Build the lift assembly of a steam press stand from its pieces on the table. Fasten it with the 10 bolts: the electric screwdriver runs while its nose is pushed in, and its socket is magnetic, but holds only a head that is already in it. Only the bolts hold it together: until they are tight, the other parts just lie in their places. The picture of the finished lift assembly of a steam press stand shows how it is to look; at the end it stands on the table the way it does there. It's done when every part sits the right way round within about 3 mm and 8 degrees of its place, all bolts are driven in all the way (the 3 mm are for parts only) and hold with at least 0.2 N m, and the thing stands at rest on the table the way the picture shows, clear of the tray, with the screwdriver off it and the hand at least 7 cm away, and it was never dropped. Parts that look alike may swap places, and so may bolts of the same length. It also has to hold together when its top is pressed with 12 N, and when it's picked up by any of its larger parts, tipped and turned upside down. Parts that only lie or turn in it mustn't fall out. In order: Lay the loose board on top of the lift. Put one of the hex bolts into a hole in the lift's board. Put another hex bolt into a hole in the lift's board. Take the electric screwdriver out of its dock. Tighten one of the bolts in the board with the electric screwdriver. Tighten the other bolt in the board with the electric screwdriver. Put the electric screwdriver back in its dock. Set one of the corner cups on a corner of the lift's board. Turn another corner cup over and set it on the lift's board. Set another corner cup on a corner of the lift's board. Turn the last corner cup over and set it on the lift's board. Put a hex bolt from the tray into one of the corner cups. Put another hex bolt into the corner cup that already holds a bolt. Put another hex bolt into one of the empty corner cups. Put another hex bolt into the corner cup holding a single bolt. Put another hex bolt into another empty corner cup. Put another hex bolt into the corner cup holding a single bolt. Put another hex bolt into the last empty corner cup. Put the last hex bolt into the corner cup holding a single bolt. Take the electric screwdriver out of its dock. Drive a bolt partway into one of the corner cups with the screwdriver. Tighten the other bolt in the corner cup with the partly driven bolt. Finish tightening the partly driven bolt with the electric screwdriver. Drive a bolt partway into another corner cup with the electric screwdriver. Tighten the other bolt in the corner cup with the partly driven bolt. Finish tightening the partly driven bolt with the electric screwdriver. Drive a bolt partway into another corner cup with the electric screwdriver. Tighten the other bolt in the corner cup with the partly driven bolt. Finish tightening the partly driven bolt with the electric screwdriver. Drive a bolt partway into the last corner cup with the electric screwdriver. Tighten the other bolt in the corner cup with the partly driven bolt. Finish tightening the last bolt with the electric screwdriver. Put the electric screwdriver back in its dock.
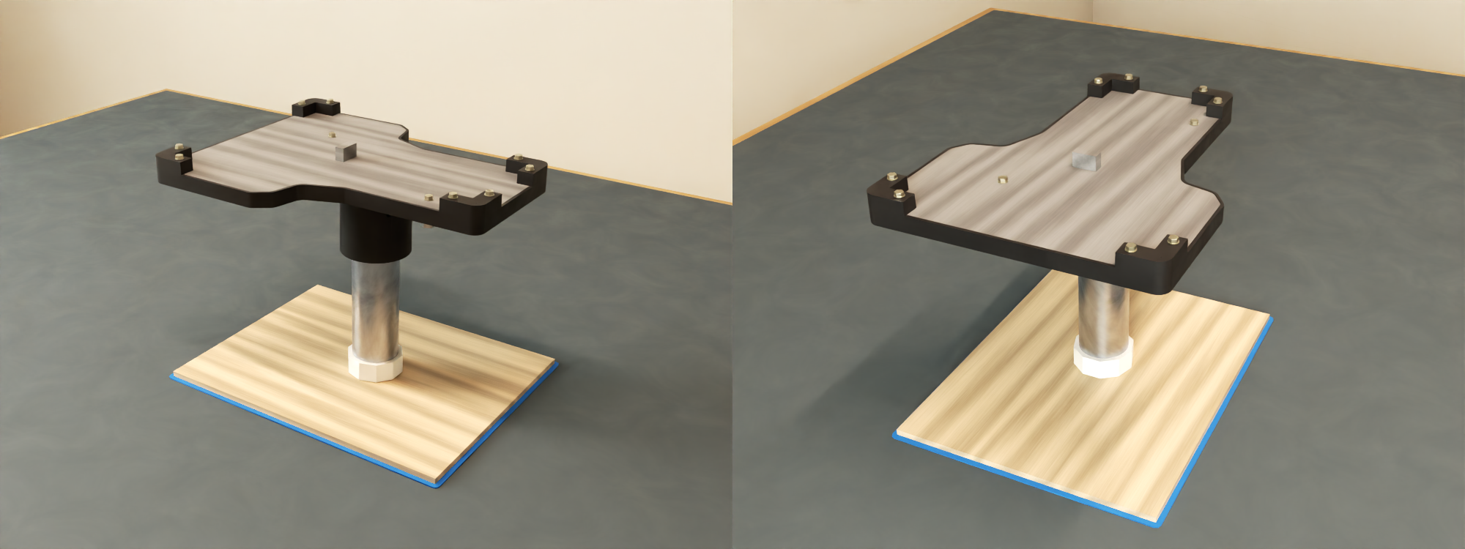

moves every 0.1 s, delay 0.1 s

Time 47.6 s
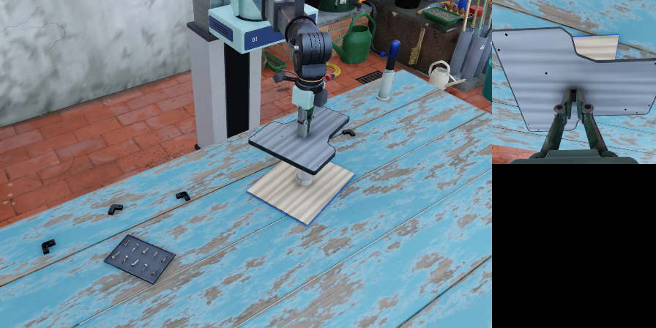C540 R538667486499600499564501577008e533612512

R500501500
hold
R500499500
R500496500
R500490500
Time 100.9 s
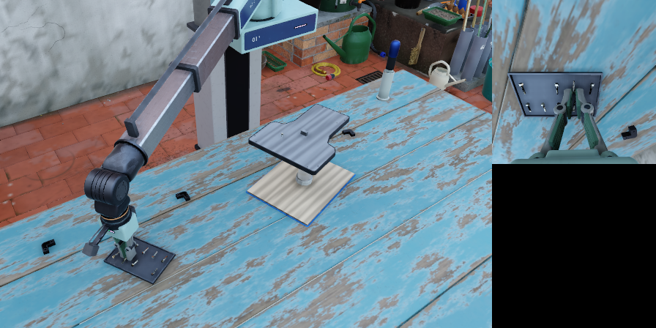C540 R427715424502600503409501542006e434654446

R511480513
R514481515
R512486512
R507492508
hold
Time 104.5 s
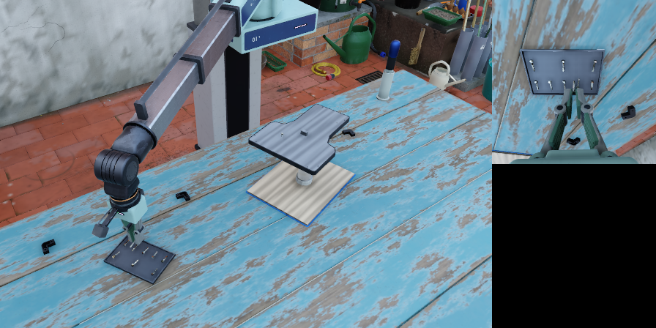C540 R432707430502600503409501541006e439647452

R516486509502492505500
R522481513503488507500
R528477516503484509500
R531473518504482510500
R535472519505482510500
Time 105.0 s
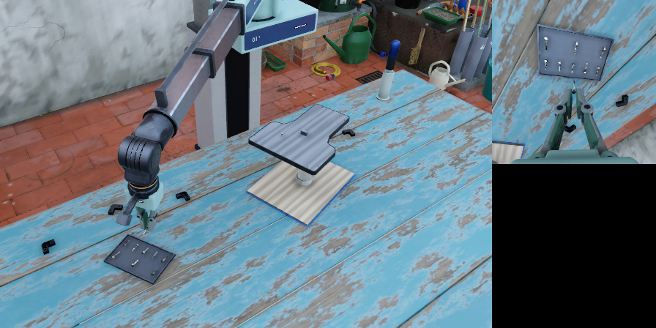C540 R441699435491599505403490524006e451641455

R535472520505482510500
R535471519505481511500
R535471519505481511500
R534472519506481511500
R534473519506482511500
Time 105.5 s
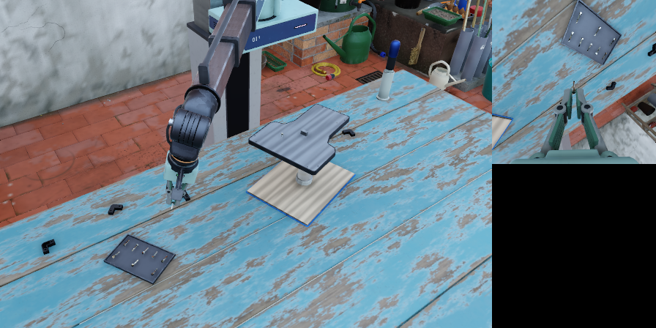C540 R457686444473596508404473494006e475631463

R534471518506482511500
R533470518506482511500
R534471519507482511500
R535472520507482512500
R536472521507482512500
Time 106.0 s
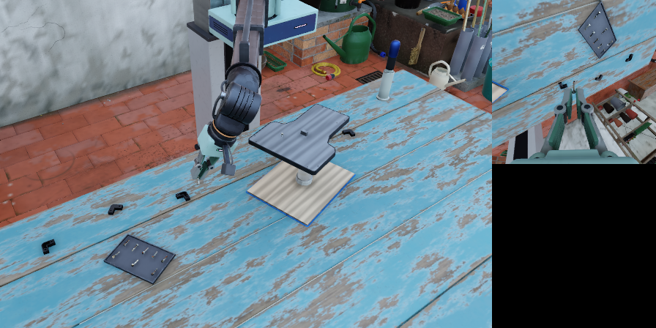C540 R473673453454589506416459464006e498623473

R536471521507483512500
R535470521507483512500
R536469521507483513500
R537472521508484513500
R538476522508484513500
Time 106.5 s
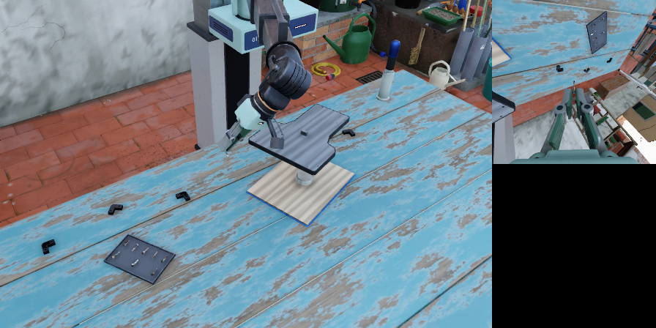C540 R489659463437577500439450438006e521616486

R538483521509485513500
R538489521510485513500
R539495520511486512500
R540500521511486512500
R540503522511486513500
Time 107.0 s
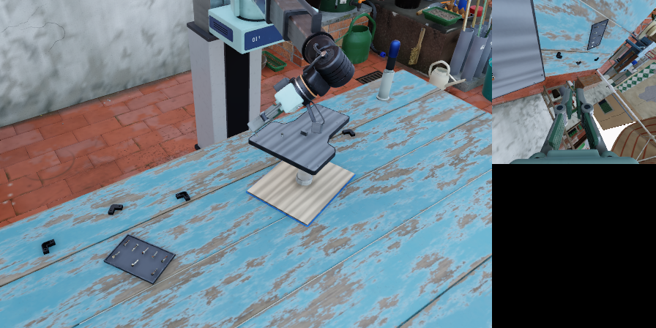C540 R507653472423564494466452419006e543616499

R540504523511486514500
R540504523511487514500
R539504523511487514500
R539504523511487514500
R540504523511487514500
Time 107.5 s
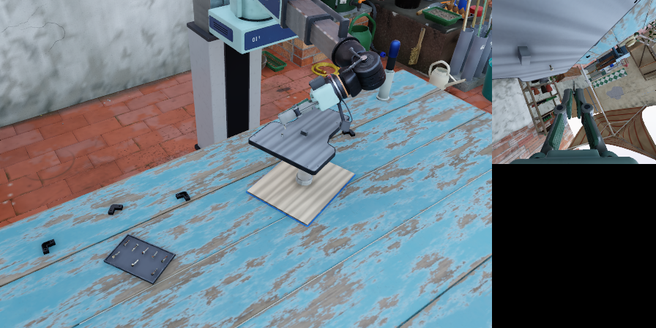C540 R526654483413547486495463407006e563625512

R540504522511488515500
R541503521510488515500
R541503520510488515500
R542502520510488516500
R541503520509489516500
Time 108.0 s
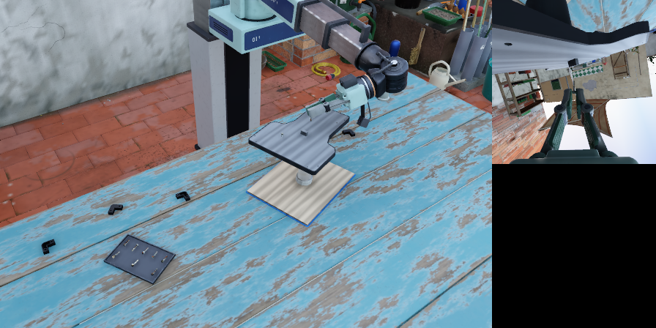C540 R544655493408529474521482404006e582635527

R540504520509490516500
R536506519508491515500
R531508516506492513500
R522510512504494509500
R514512507502497506500
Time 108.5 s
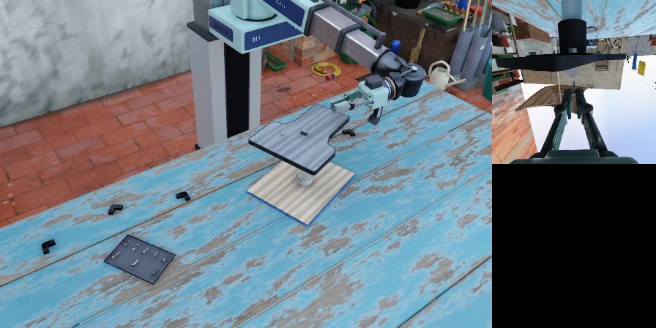C540 R561658501408511463537500407006e597646540

R508511503
R504510501501500501500
R502506500
R500504499
R500502499
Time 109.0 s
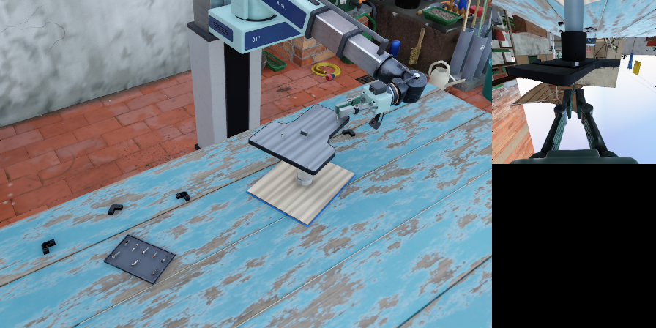C540 R564662502408508461539504408006e600652543

hold
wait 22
R500502500
R501505500
R501505499
R500504499
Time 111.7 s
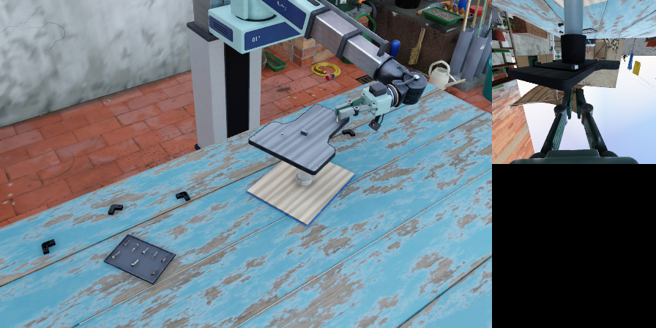C540 R564663502408508462539504408006e601653543

R499503500
R499503500
R500502500
hold
hold
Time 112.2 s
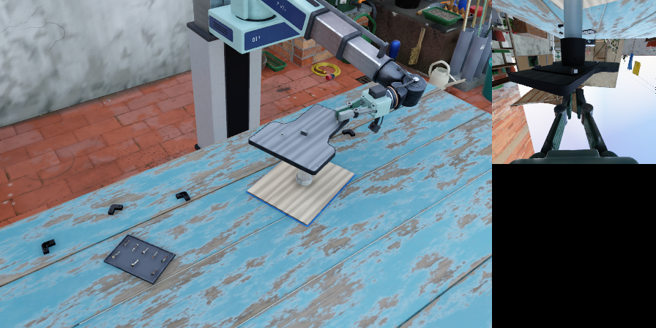C540 R564665502408508462539503408006e601654542

hold
hold
R500500499
hold
hold
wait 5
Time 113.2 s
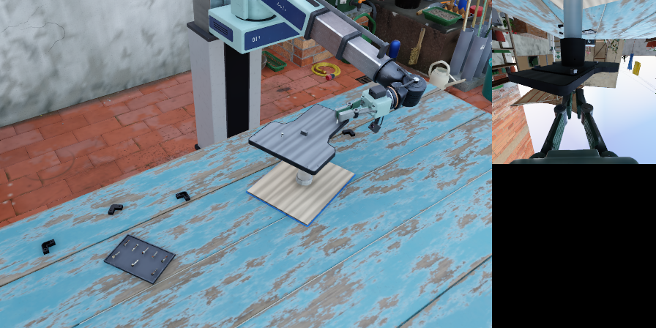C540 R564665502408508462539504408006e601654542

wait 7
R500501500
R500502501
hold
hold
hold
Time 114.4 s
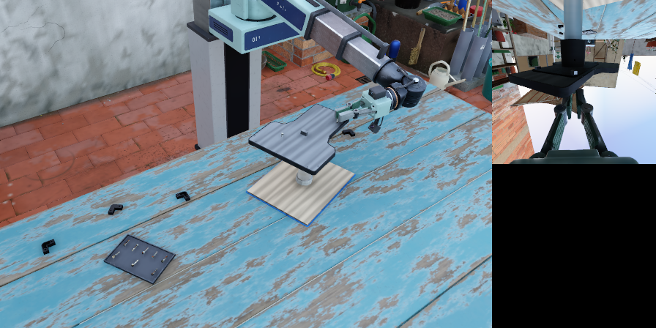C540 R564665502408508461539503408006e601655542

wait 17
R501502500
R501503500
R500503500
R500503500
R500503500
hold
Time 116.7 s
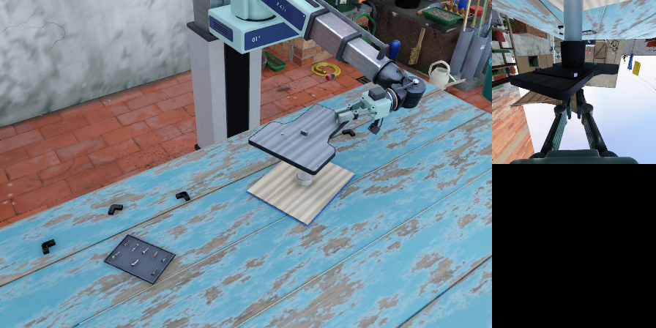C540 R564666502408508462539503408006e601656542

R500502500
hold
hold
R500501500
hold
hold
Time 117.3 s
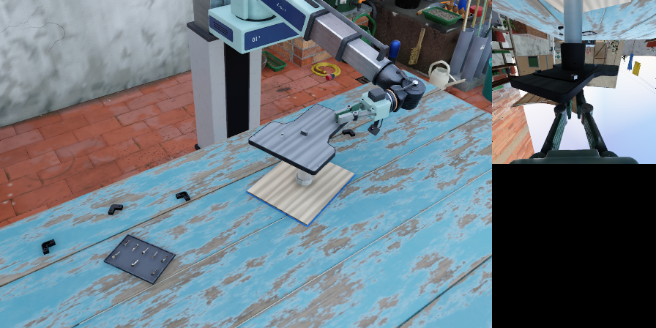C540 R564667502408508462539503408006e601656542

hold
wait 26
R500500500500500500506
hold
hold
hold
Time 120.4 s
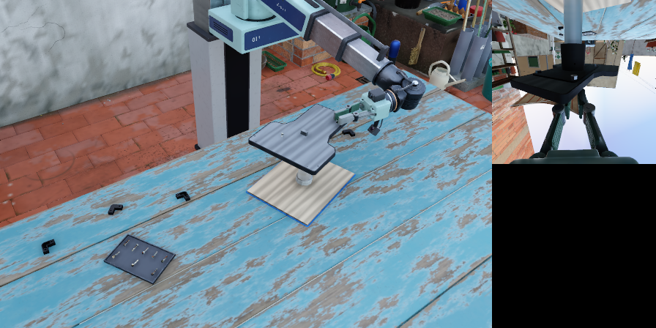C540 R564667502408508462539503408013e601656542

hold
hold
R501500500
R502498500
R503497501
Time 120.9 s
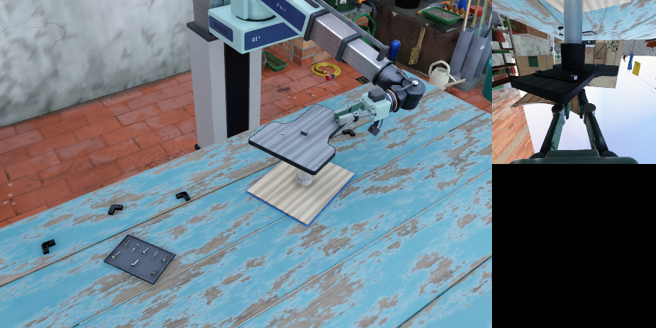C540 R564667502408508462539503408012e601656542

R505494502
R507491504500500499500
R511486509501499497500
R514484516501498494500
R519486526502497490500
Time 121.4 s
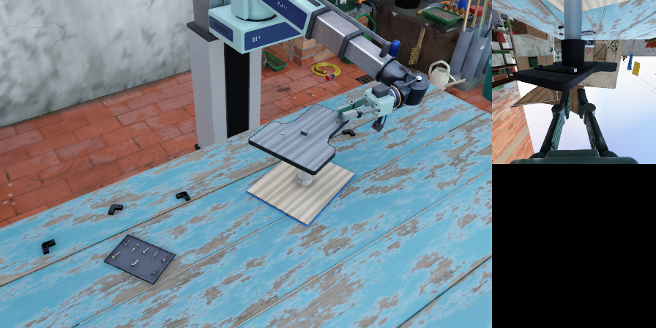C540 R567664503408510461539503408012e603653544

R523489535503496486500
R526492544505494483500
R528494550505493481540
R529494552506493480540
R530493551507494479540
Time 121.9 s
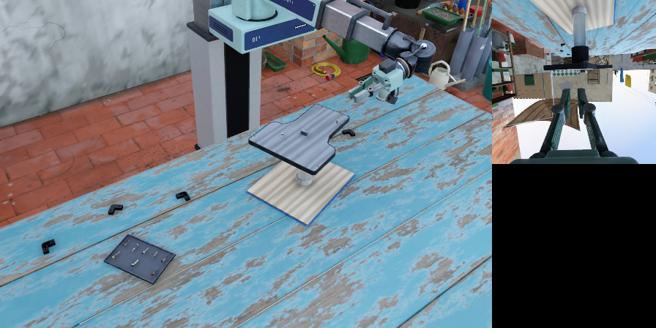C540 R578659520416532455547499411012e607638562

R529492550508494479540
R529493550508494479521
R528496551508494480500
R528497551509494480500
R529495551510494480500
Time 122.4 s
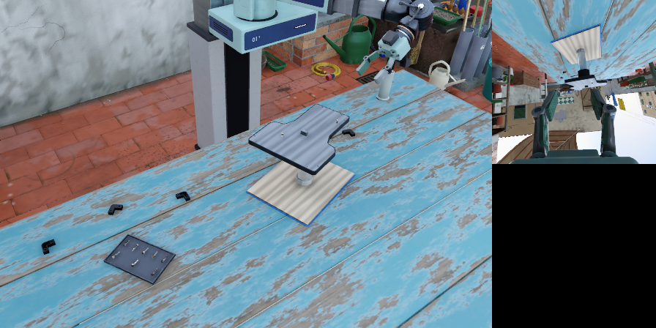C540 R591656543436561453554492416058e607621584

R530493552511493480500
R531494553512493481500
R531496553513494482500
R533498553514494482500
R534499554515494483500
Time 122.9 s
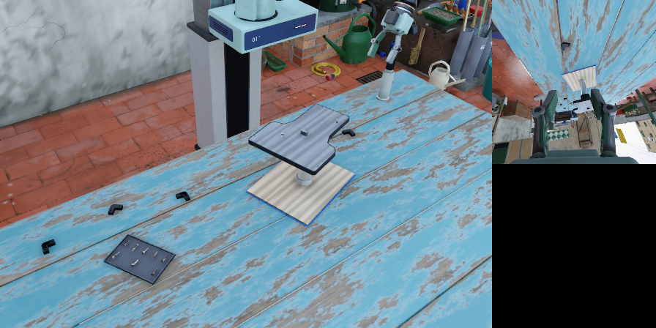C540 R605654568463584460560488421058e604609601

R535500557516494484500
R534501559517494486500
R533501558518495487500
R531501555518495489500
R527504548516496491500
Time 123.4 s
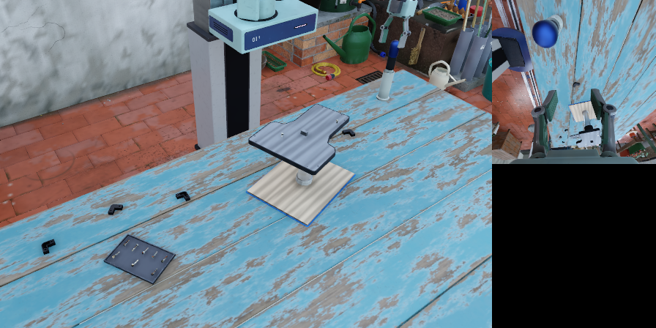C540 R620654594488597480565492424058e604603614

R522507540514496493500
R516509527511498495500
R510508516507498497500
R505506508
R502503503
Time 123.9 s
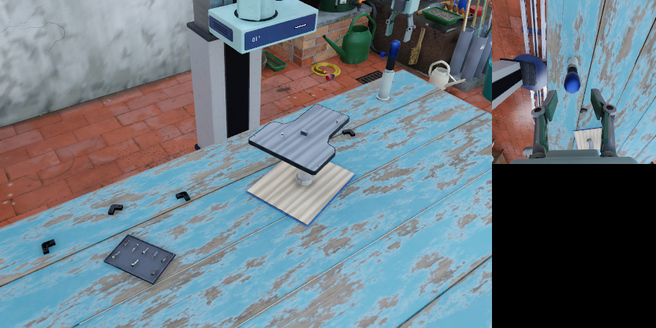C540 R629656610499600499568500427058e607603618

hold
hold
hold
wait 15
R500504501
R500509501
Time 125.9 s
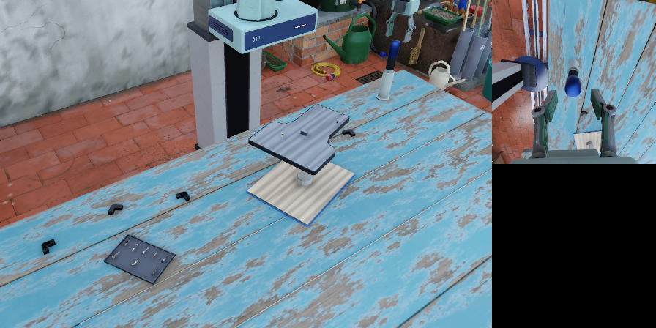C540 R630657611499600500569500427058e607604618

R499516501
R499523500
R500527500
R501528500
R501523500
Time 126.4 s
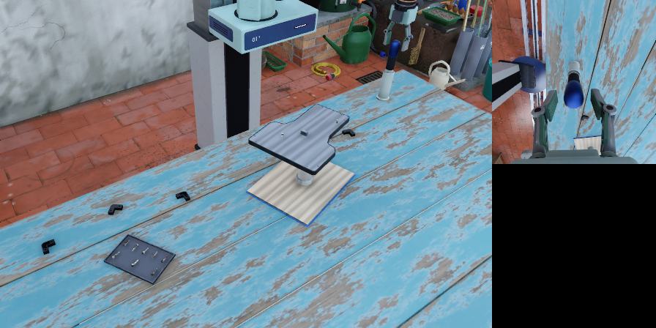C540 R630666611499600500569501427058e607611619

R499517500
R499510500
hold
hold
hold
